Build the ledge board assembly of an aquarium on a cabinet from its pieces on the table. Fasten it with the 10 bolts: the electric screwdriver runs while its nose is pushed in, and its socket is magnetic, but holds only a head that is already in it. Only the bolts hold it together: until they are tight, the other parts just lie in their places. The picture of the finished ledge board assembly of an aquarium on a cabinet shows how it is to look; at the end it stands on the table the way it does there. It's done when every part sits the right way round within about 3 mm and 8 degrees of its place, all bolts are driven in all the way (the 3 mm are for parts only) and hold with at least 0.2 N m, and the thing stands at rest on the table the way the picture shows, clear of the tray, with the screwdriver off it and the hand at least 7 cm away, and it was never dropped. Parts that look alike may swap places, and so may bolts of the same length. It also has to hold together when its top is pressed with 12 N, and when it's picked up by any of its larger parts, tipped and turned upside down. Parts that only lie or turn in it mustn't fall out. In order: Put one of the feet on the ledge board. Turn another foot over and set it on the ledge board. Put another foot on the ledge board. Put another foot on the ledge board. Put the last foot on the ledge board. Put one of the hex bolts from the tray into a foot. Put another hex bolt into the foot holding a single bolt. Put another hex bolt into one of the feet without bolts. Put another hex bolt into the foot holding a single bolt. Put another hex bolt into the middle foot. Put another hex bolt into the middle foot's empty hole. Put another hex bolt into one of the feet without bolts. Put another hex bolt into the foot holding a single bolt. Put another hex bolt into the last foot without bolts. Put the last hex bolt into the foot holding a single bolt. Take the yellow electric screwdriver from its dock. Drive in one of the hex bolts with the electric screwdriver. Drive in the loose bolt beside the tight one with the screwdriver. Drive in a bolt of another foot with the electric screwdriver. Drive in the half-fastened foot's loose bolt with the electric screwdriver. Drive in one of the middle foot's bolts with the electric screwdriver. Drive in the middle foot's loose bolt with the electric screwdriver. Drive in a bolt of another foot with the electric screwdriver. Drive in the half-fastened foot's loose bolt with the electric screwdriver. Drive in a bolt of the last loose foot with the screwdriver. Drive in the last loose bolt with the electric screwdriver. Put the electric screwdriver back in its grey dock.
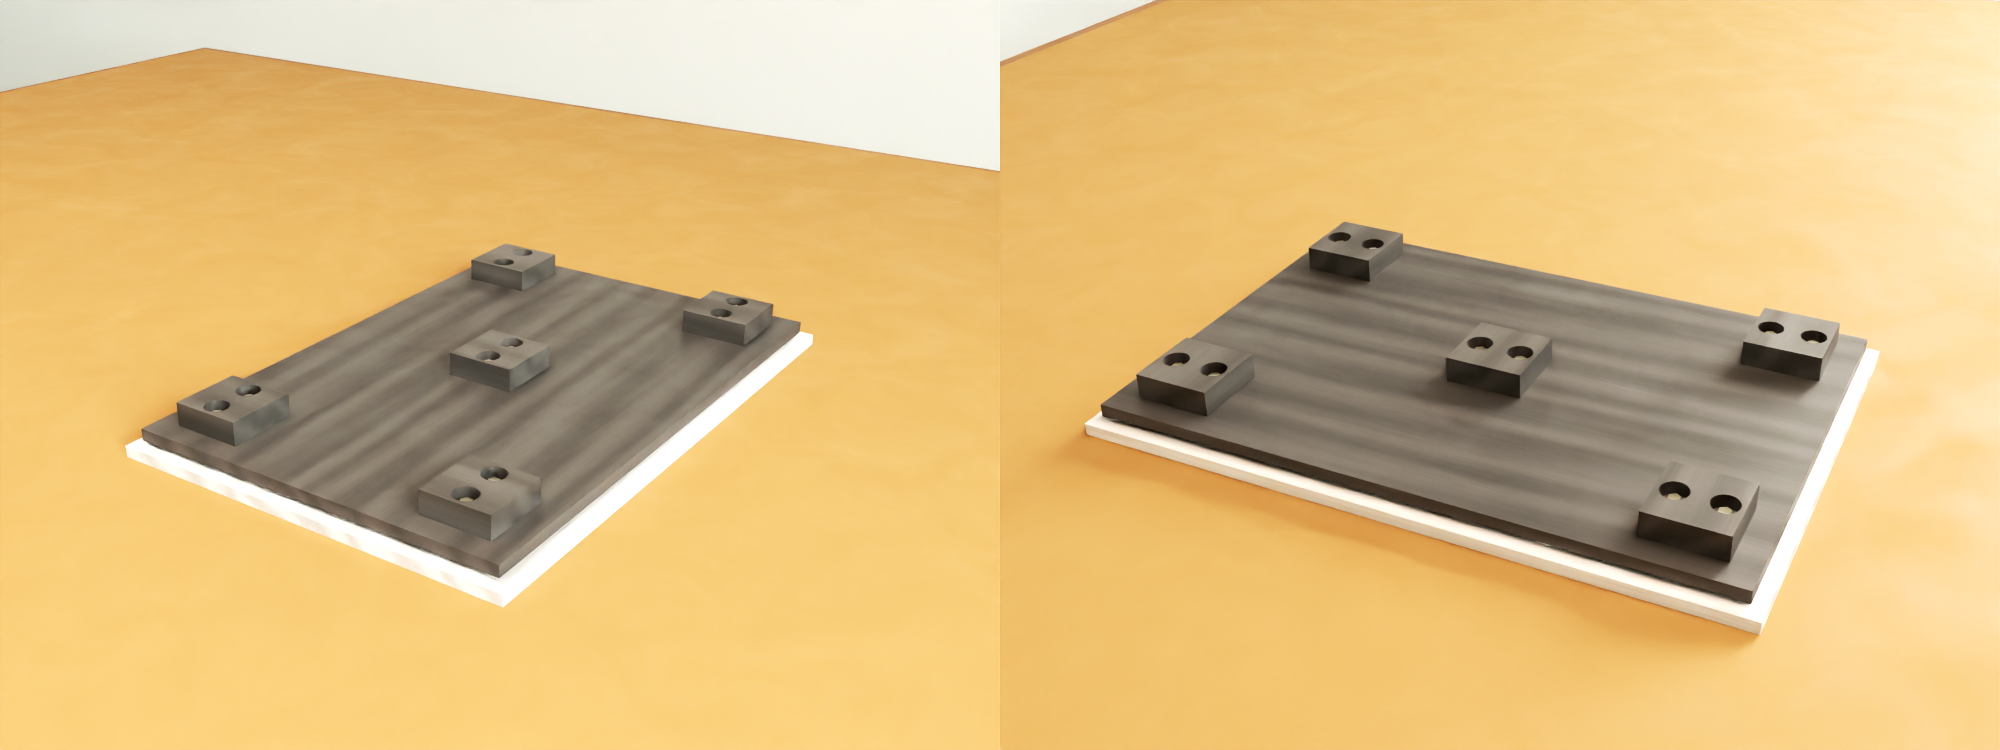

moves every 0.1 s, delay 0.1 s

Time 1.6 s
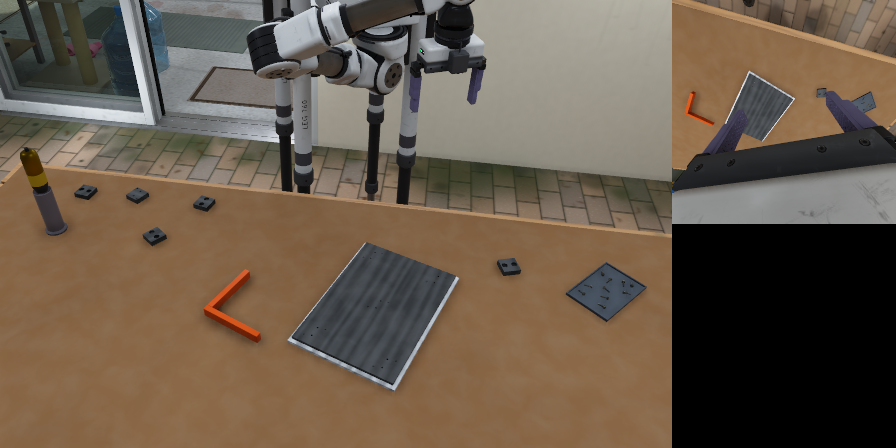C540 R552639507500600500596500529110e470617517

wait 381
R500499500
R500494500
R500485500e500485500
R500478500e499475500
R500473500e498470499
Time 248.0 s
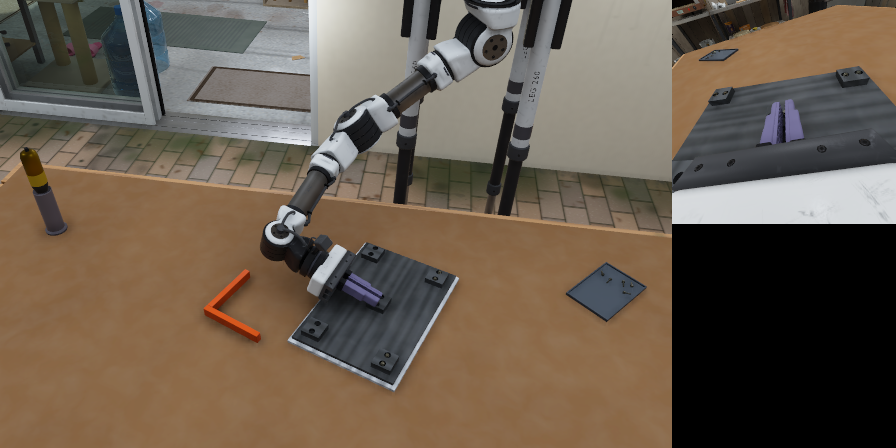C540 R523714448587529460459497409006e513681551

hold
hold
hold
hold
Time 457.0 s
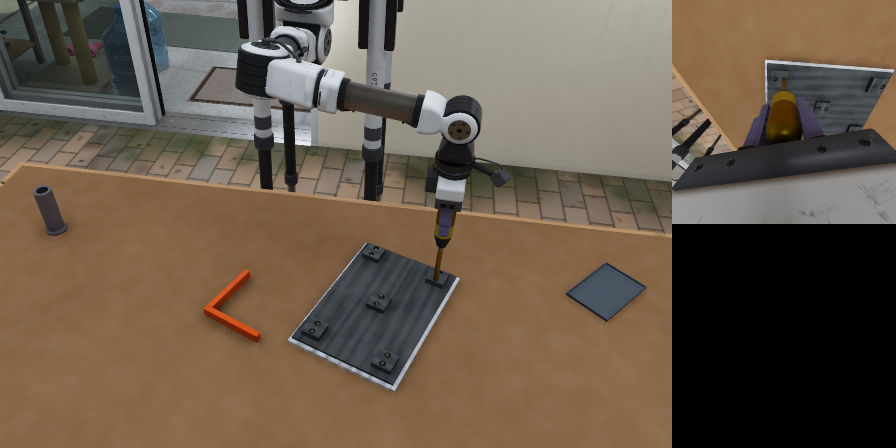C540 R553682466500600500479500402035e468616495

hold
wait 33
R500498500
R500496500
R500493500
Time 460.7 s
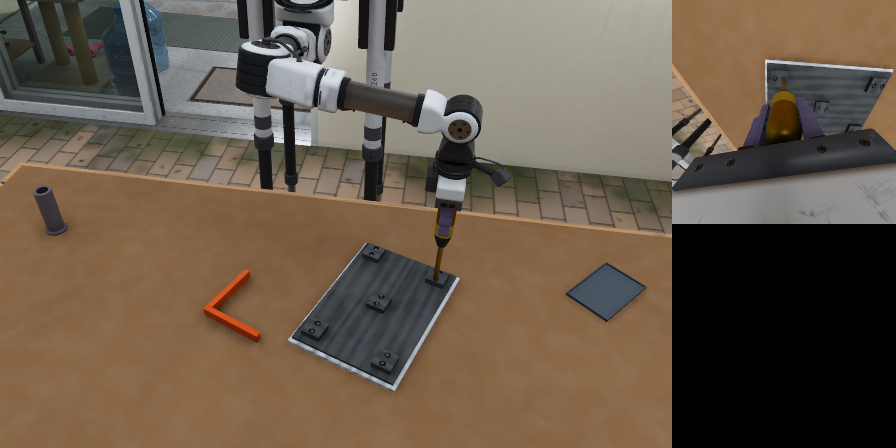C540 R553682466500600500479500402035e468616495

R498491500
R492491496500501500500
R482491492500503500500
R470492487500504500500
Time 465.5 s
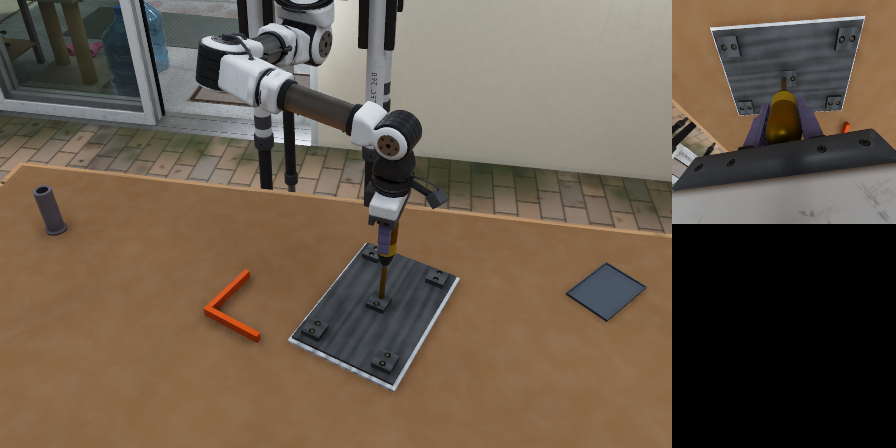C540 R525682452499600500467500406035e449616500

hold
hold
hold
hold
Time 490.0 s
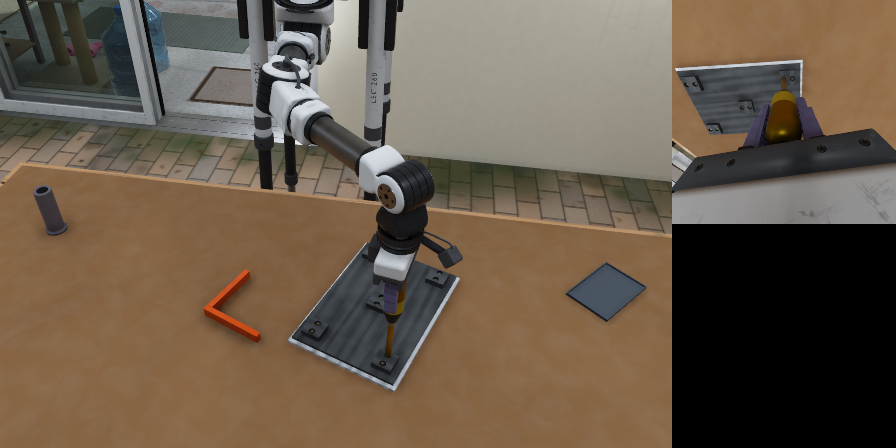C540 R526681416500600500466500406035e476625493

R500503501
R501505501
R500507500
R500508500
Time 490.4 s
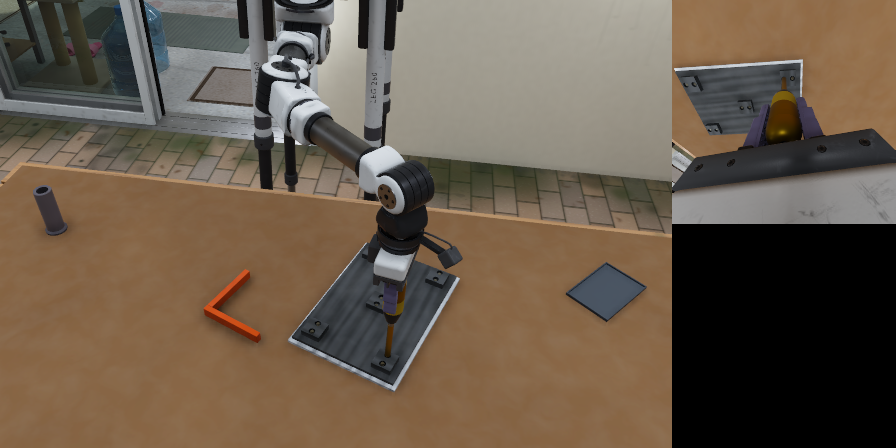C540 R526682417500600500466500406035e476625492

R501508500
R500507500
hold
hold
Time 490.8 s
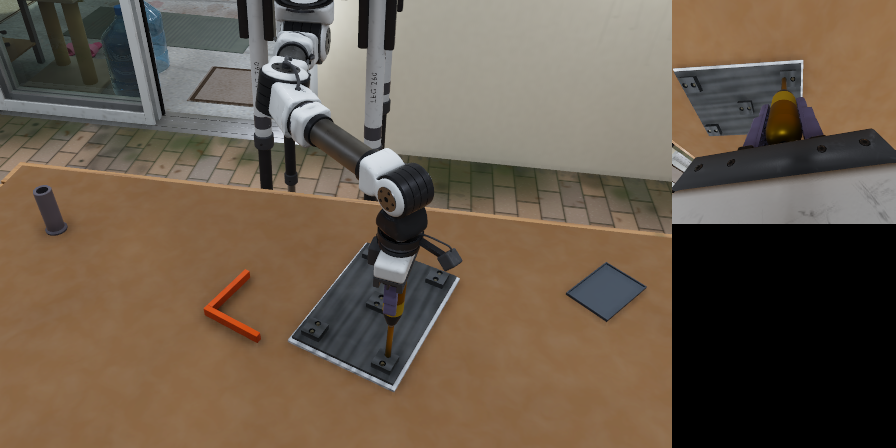C540 R526683417500600500466500406035e476626492

hold
hold
hold
hold
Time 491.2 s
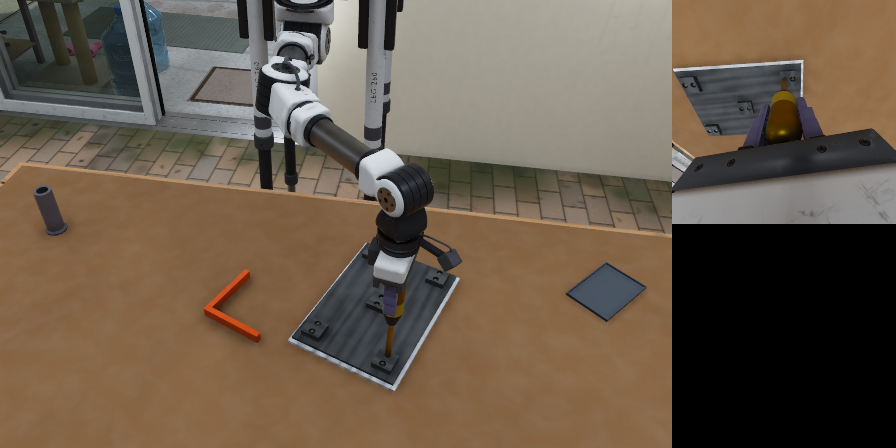C540 R526683417500600500466500406035e476626492

hold
hold
hold
hold
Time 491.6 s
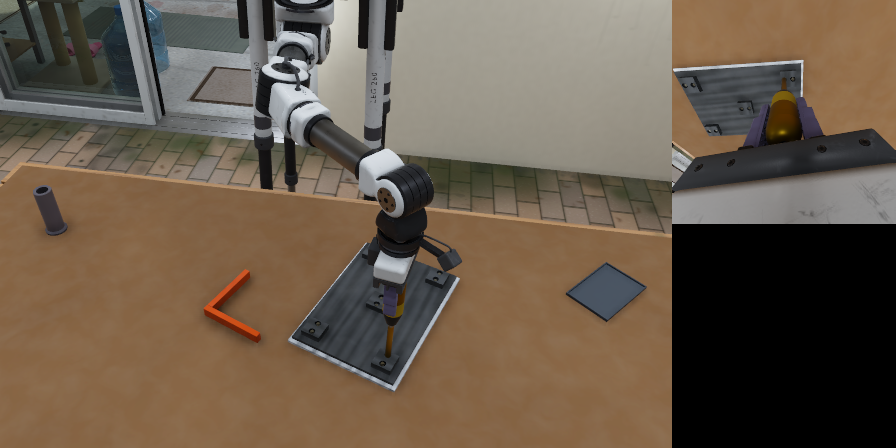C540 R526683417500600500466500406035e476626492

R500506500
hold
R500506500
hold
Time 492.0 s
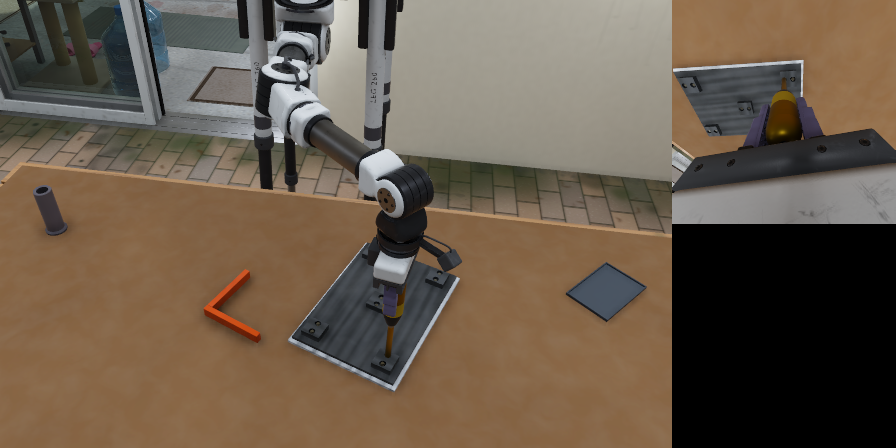C540 R526683417500600500466500406035e476626492

R500506500
hold
R500506500
hold
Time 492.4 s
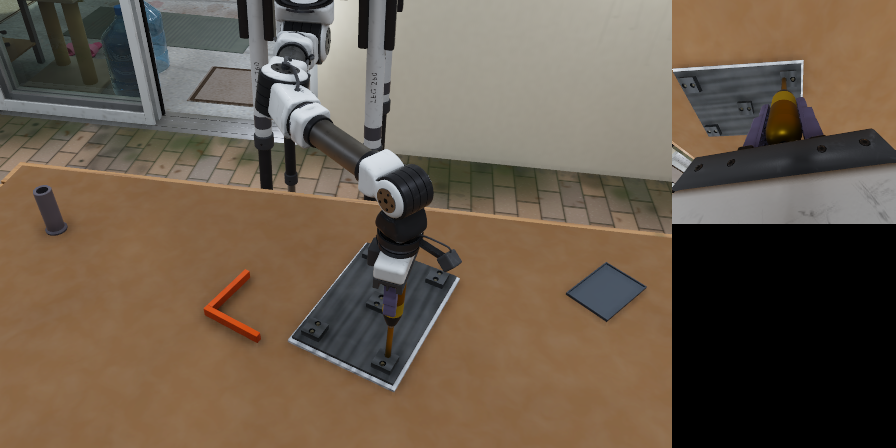C540 R526683417501600500466500406035e476626492

R500506500
hold
R500506500
hold
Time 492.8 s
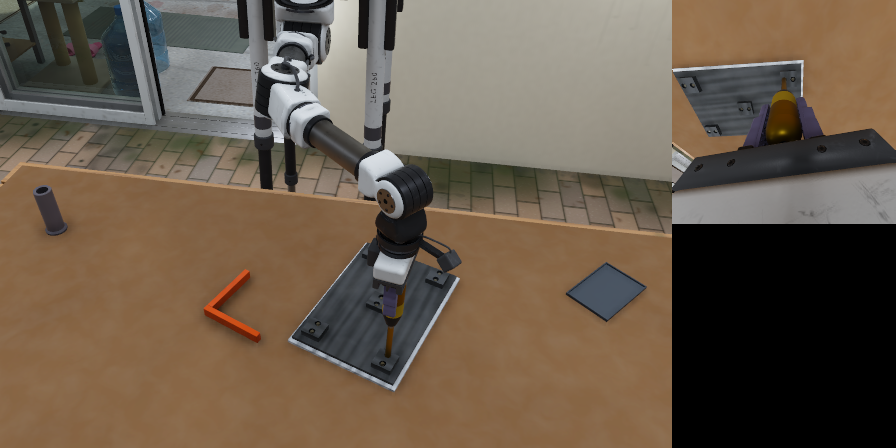C540 R526683417501600500466500406035e476626492

R500506500
hold
R500506499
hold
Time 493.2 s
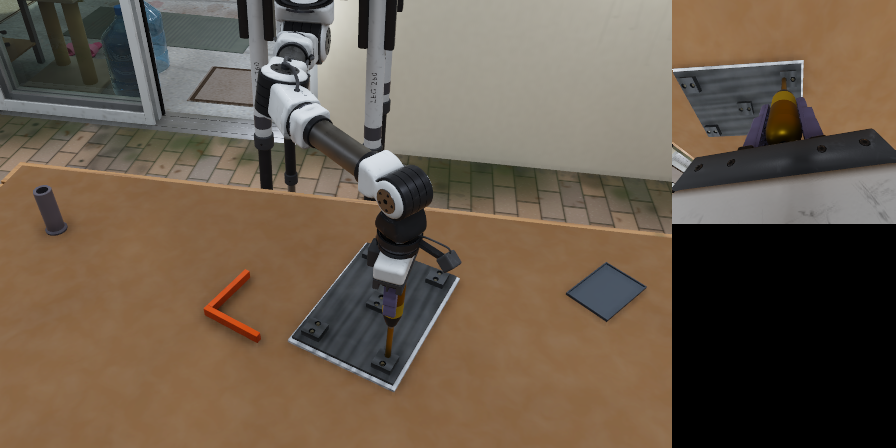C540 R526684417501600500466500406035e476626492

R500506500
R500506500
R500506500
hold
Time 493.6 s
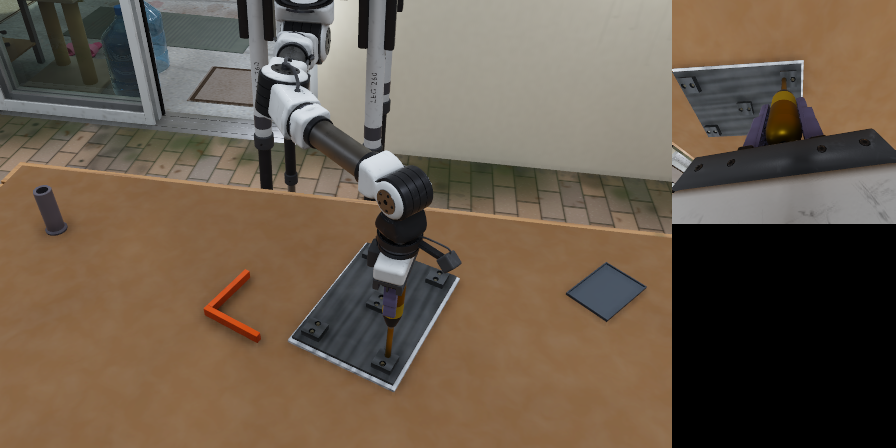C540 R526684417501600500466500406035e476626492

R500506500
hold
hold
hold
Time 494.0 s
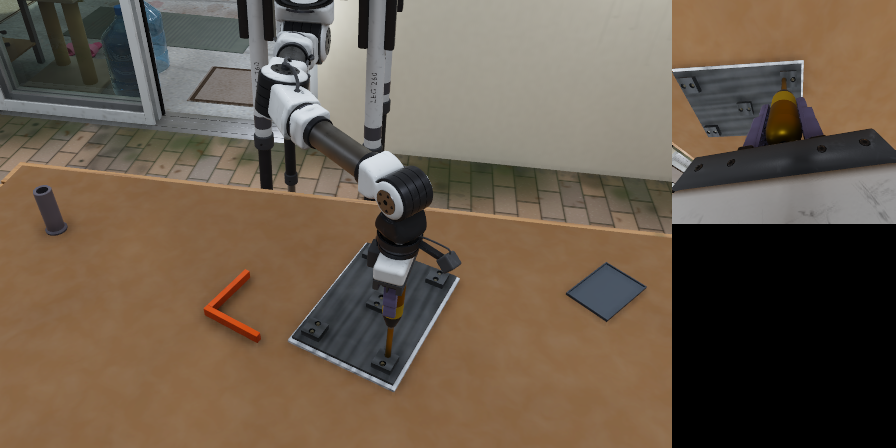C540 R526684417501600500467500406035e476626492

R500506500
hold
hold
R500505500500499500500
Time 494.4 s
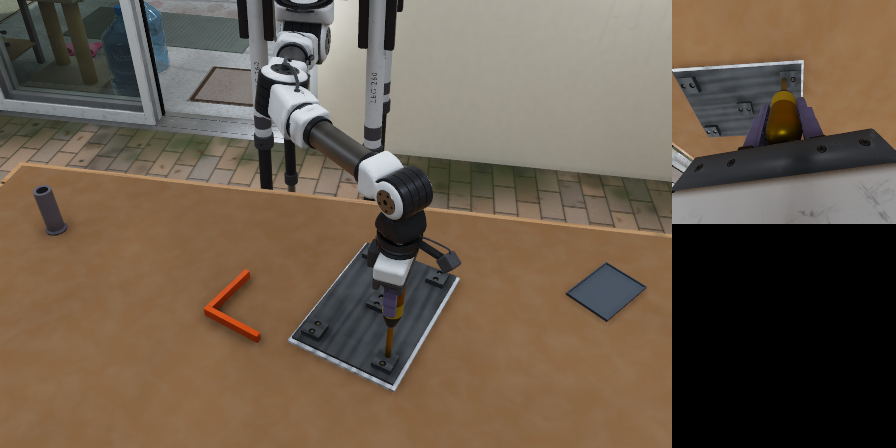C540 R526684417501600500466500406035e476626492

R500502500500496500500
R500499499500496500500
R500496499
R501495500500499501500
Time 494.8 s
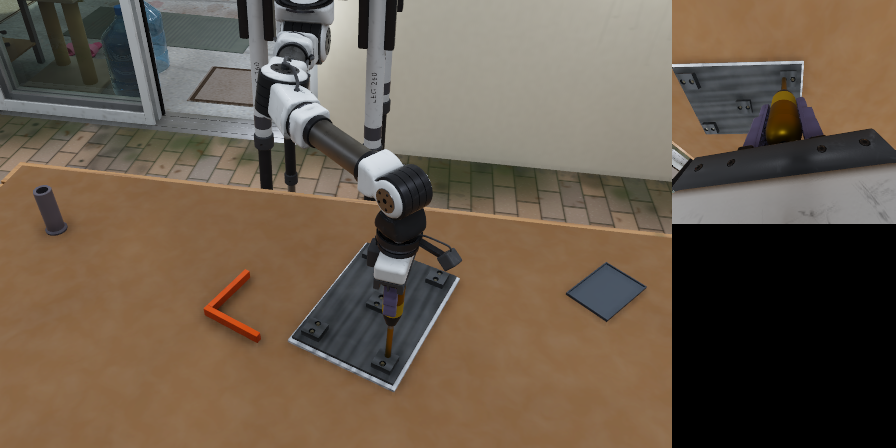C540 R526683416501600500470500405035e476626492

hold
R500496500
hold
hold
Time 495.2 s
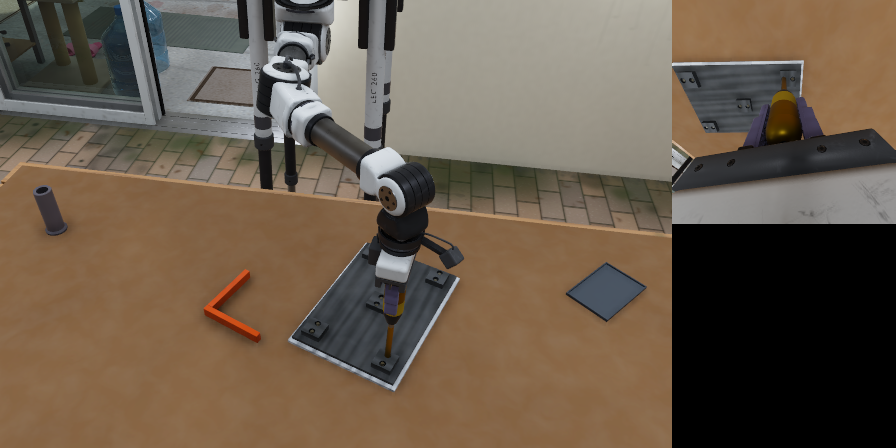C540 R526682416500600500471500404035e476625492

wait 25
R500498500
R500496500
R500494500
R499493499
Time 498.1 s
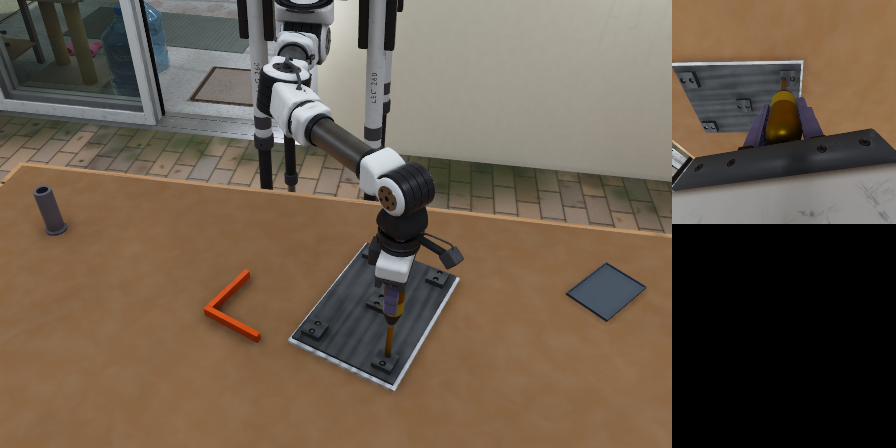C540 R526682416500600500471500404035e477625492

R497493495
R494495490
R494498489
R496501492
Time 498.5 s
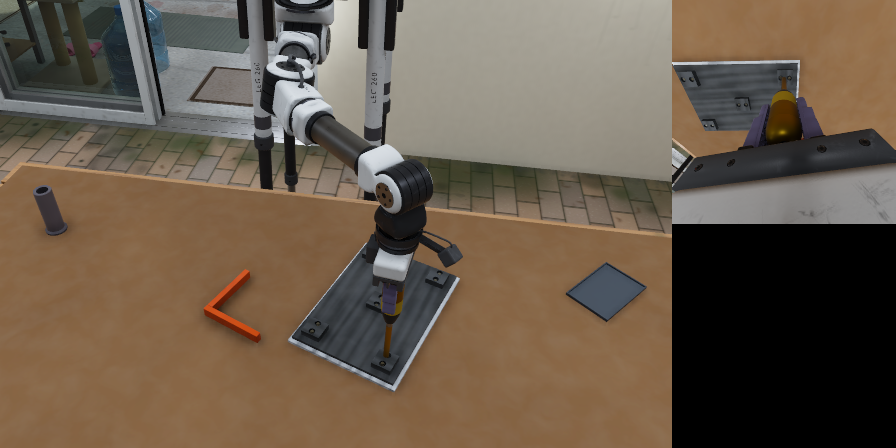C540 R524679414500600500471500404035e479625492

R498502496
hold
R500501500
hold
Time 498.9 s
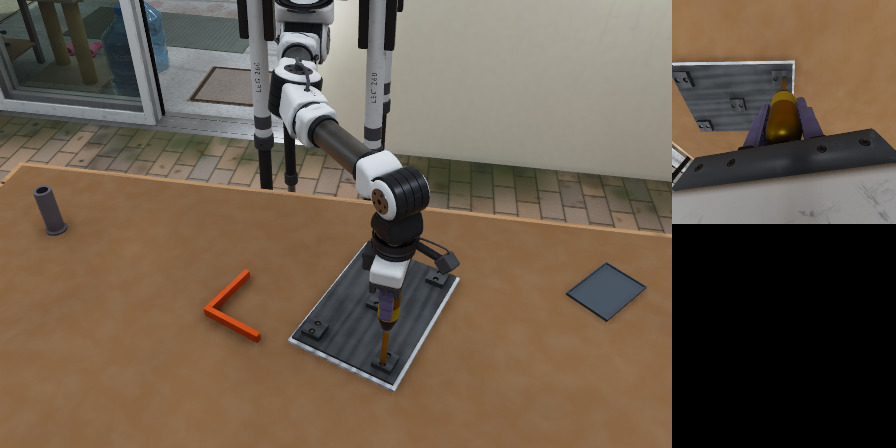C540 R523680412500600500471500404035e482626492

hold
R499500500
R500501500
R500502500
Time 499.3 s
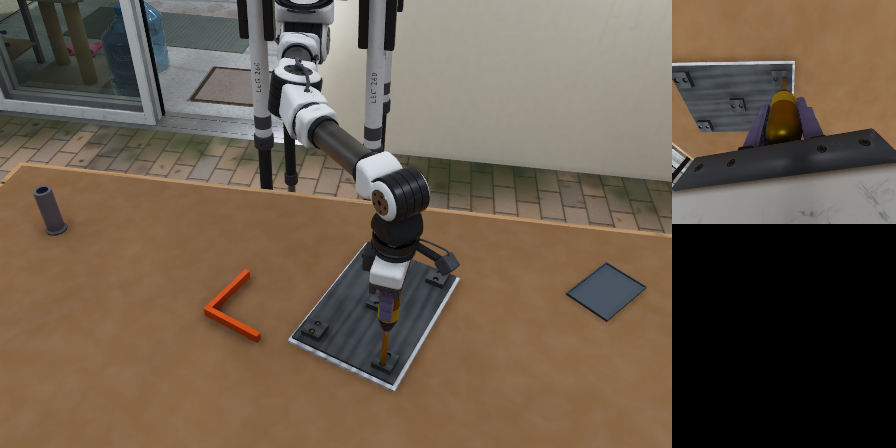C540 R523681412500600500471500404035e482626492

R500503501
R500504500
R500504500
R500506500
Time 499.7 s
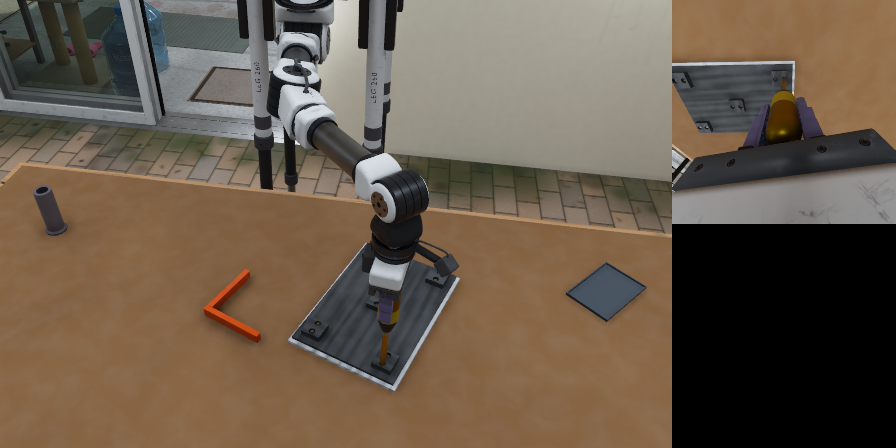C540 R523682412500600500471500404035e481627492

R500507500
R500507500
hold
R500506500
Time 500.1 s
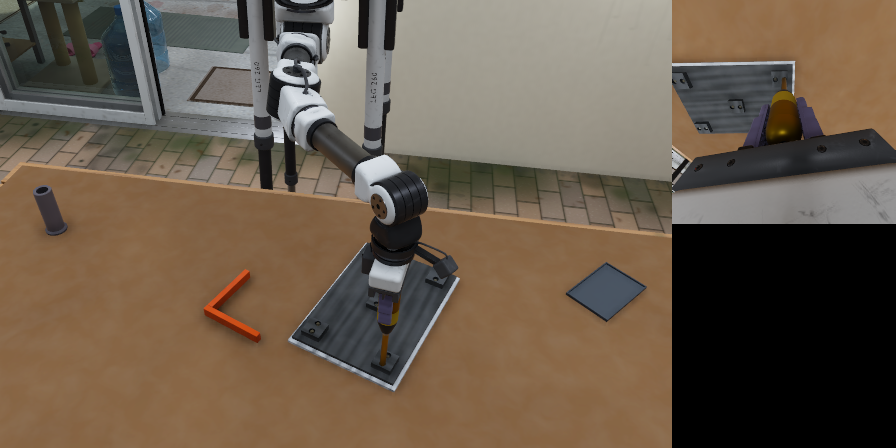C540 R523683412500600500471500404035e481627492

hold
hold
hold
hold
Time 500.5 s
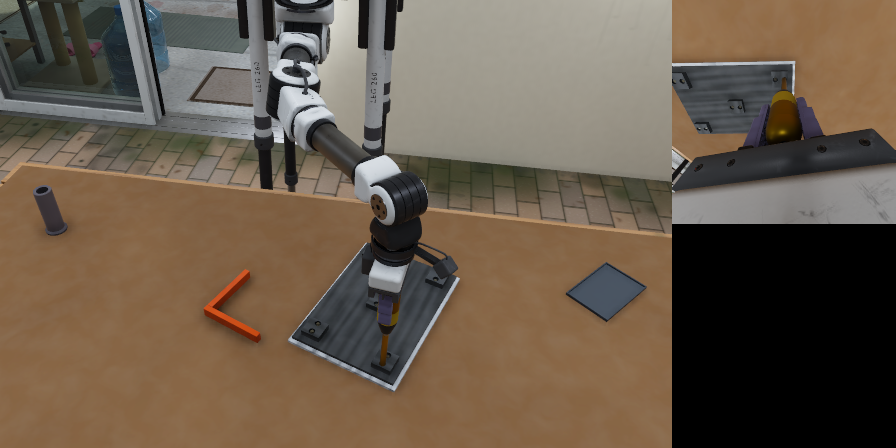C540 R523683412500600500471500404035e481627492

hold
hold
hold
hold
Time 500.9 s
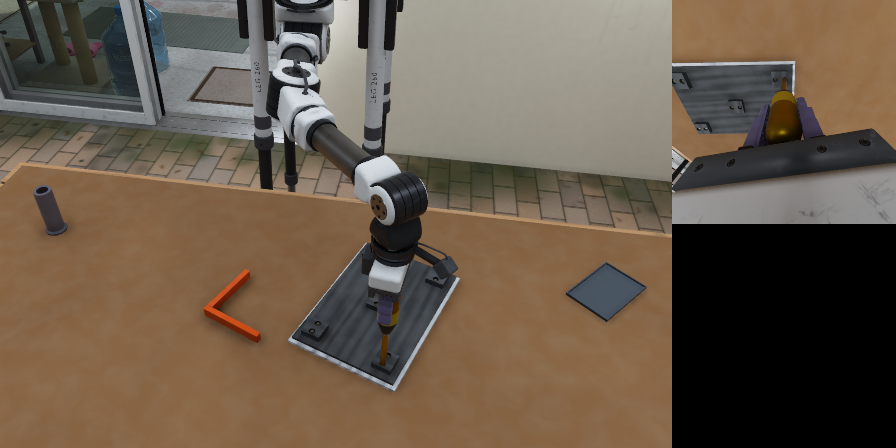C540 R523683412500600500471500404035e481627492

R500506500
hold
R500506500
hold
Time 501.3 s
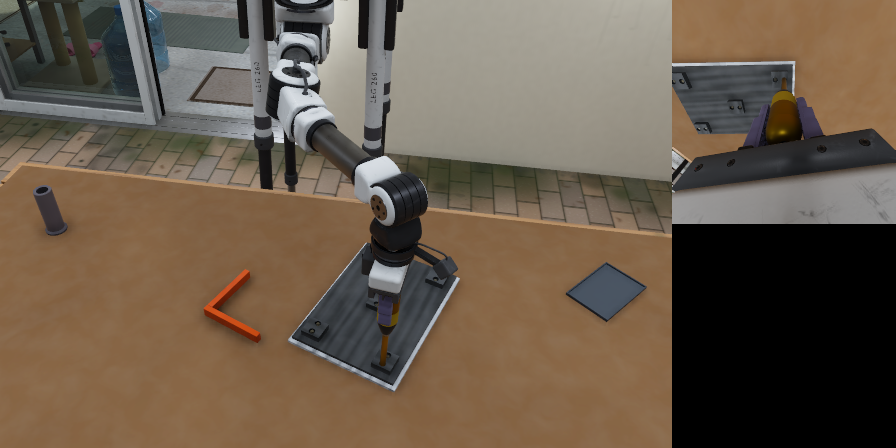C540 R523683412500600500471500404035e481627492

hold
R500506500
hold
hold
